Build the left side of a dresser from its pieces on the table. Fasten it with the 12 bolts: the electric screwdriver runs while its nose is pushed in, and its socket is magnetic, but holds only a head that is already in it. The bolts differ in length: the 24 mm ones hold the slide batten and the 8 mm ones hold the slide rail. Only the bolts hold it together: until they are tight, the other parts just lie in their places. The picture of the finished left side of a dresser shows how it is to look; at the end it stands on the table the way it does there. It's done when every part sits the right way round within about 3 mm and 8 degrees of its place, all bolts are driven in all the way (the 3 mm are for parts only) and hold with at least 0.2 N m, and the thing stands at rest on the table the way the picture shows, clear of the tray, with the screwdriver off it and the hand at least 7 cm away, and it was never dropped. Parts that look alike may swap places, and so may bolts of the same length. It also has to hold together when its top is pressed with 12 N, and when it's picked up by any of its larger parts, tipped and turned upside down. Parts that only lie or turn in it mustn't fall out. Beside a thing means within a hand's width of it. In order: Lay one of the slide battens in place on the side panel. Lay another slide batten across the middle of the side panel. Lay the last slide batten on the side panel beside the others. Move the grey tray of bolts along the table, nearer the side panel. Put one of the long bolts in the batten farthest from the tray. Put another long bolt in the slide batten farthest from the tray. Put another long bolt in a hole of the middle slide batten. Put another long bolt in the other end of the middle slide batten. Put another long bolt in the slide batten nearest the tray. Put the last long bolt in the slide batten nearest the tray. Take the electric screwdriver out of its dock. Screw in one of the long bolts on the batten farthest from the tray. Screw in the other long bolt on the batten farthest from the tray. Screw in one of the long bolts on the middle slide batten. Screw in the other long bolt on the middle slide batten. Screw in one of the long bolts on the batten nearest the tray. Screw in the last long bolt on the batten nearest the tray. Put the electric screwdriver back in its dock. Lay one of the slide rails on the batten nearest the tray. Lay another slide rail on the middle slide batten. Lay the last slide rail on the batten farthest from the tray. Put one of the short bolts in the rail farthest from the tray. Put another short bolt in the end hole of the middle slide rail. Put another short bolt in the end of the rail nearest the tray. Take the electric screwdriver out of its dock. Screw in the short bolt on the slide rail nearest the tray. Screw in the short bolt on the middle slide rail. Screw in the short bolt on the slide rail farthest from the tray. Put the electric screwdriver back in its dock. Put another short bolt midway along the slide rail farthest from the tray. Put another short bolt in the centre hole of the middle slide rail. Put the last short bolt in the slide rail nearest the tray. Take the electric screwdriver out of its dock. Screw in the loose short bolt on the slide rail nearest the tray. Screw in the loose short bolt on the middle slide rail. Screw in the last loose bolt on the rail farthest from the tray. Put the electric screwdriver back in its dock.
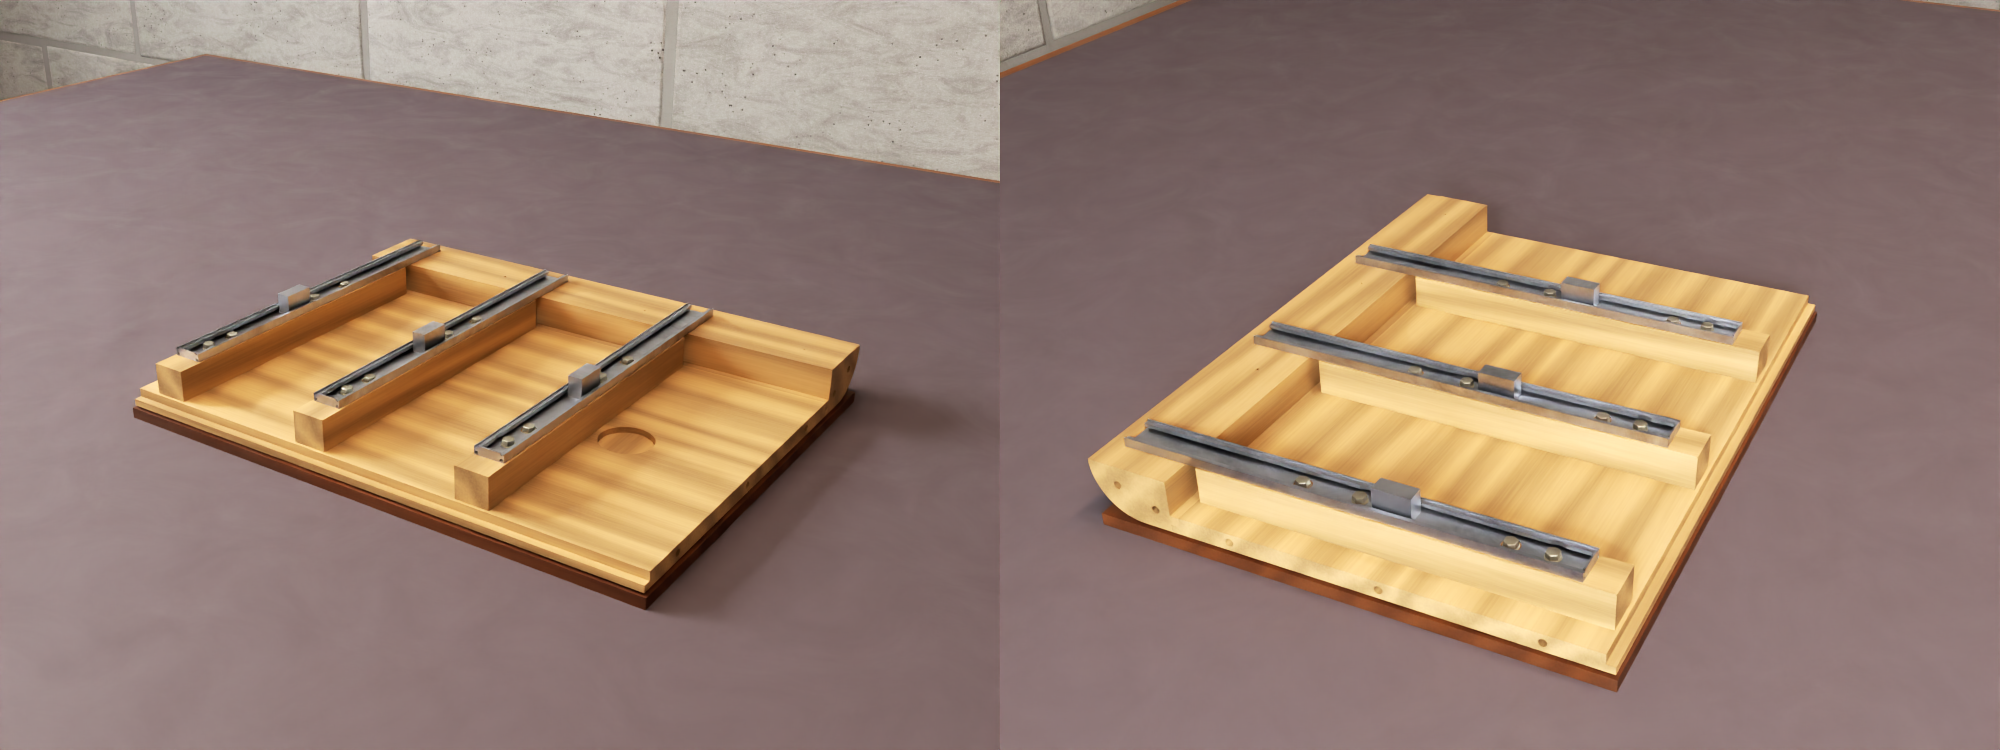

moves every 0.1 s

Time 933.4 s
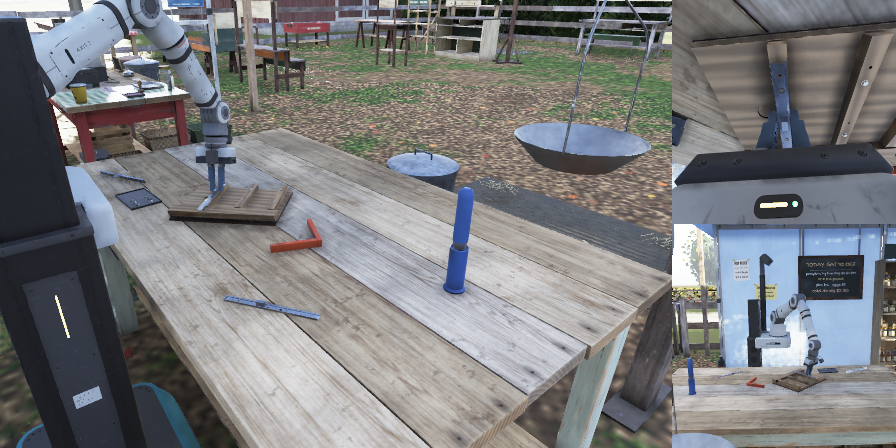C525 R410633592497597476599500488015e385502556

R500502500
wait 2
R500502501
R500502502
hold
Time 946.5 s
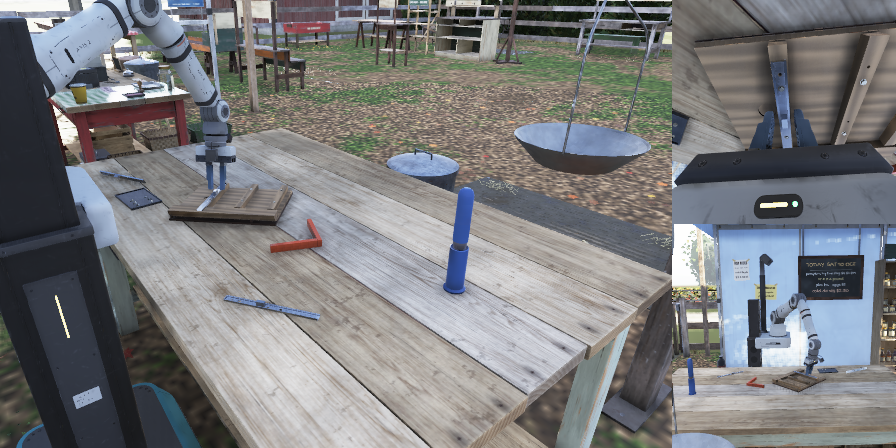C525 R410631592497597476599500488026e385502556

R494483503500498500500
R485481508501495501500
R475481513502491501504
R466482519502487501500
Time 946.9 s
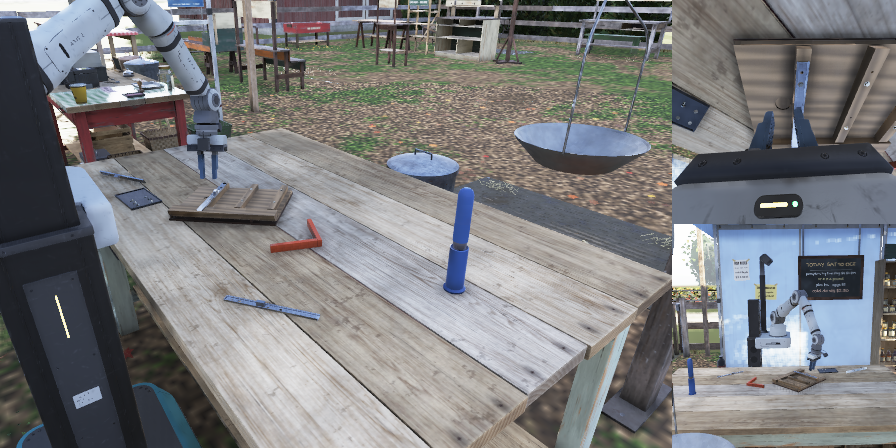C525 R402623597499597478600501498026e380496555

R459484524502485501500
R456485525503484502500
R456487525503483502500
R456489526503483502500
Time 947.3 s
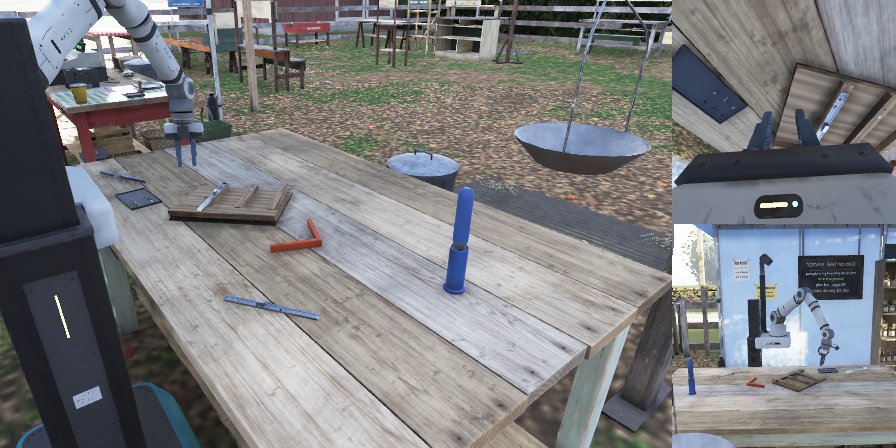C525 R383617608502598482597503523030e367492557

R455492527503483502500
R454494527504483502500
R454497526504482503500
R454498526503482503500
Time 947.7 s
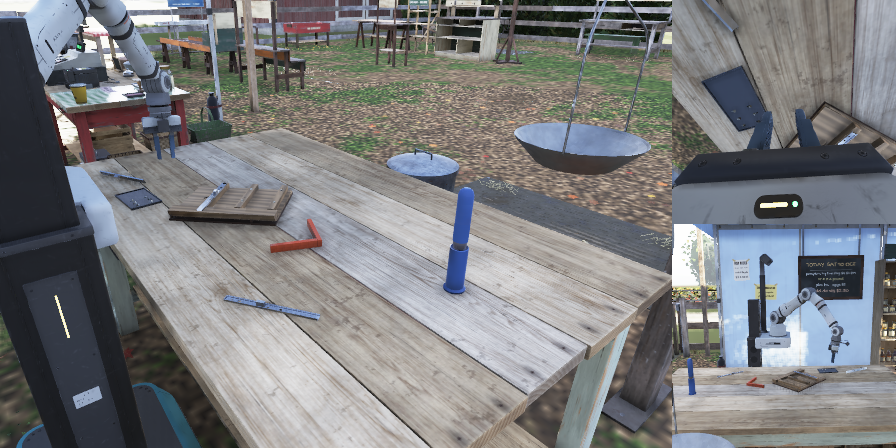C525 R363615619502599487588504548030e355492560

R453501526503483502500
R452504528504483502500
R453508527504483502500
R455510527504483502500
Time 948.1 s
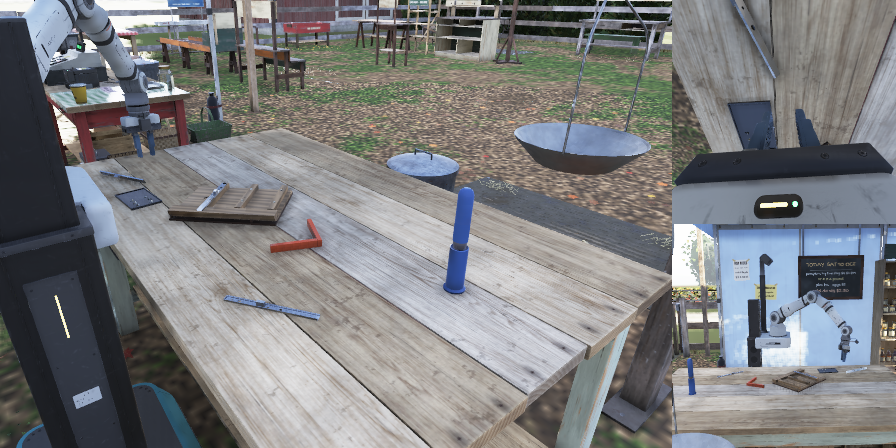C525 R343617631503600492572503569030e343498564

R455511525503483502500
R454512524503483502500
R456513523504484502500
R461512522504486502500
